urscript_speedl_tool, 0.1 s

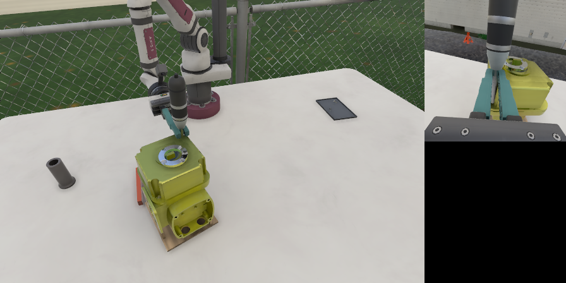R -88 355 450, 43 15 -89, -90 -3 -44, 9. Camera 561, -2 65 76, 100 4 0

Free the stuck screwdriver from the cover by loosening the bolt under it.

speedl(in_tool([-0.001, -0.008, -0.002, 0.62, 0.01, -0.10]), a=5)
rq_move(255)
